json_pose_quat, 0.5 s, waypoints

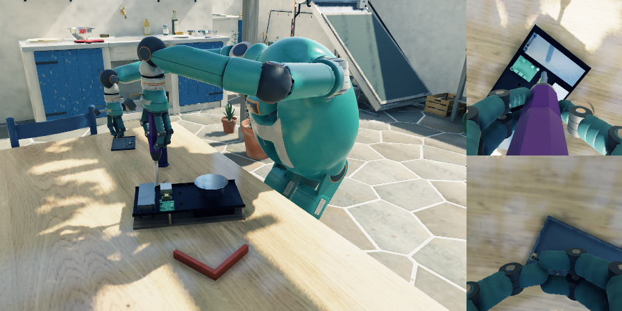R 548 -426 55, -3 7 -100, 15 -99 -7, 0, tips 0 -6 129, 12 4 130, -12 4 130. L 584 127 228, 2 -4 -100, 22 -97 4, 22, tips 0 19 145, 12 -21 146, -12 -19 146. Base. Camera 892 1031 590, -48 -78 -39, -86 52 1
{"right": {"position": [0.548, -0.426, 0.055], "rotation": [0.035, -0.996, -0.077, 0.013], "gripper": 0.000, "thumb": [0.000, -0.006, 0.129], "index": [0.012, 0.004, 0.130], "middle": [-0.012, 0.004, 0.130]}, "left": {"position": [0.584, 0.127, 0.228], "rotation": [0.020, 0.993, 0.112, 0.010], "gripper": 0.022, "thumb": [0.000, 0.019, 0.145], "index": [0.012, -0.021, 0.146], "middle": [-0.012, -0.019, 0.146]}, "base": [0.000, 0.000, 0.000]}

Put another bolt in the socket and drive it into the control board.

{"right": {"position": [0.556, -0.316, 0.094], "rotation": [0.258, -0.955, -0.147, -0.029], "thumb": [0.000, -0.004, 0.128], "index": [0.012, 0.002, 0.129], "middle": [-0.012, 0.002, 0.130]}, "left": {"position": [0.572, 0.048, 0.269], "rotation": [0.102, 0.988, 0.112, 0.017], "gripper": 0.007, "thumb": [0.000, 0.004, 0.139], "index": [0.012, -0.008, 0.142], "middle": [-0.012, -0.009, 0.142]}}
